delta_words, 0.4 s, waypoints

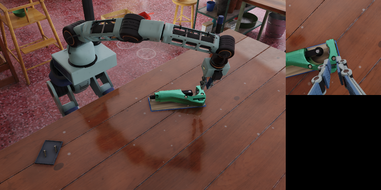R 295 750 887, -3 94 34, 99 -1 13, 16. Base. Camera 880, 0 68 74, 100 0 0

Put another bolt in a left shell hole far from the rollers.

R up 117 tipaway 0
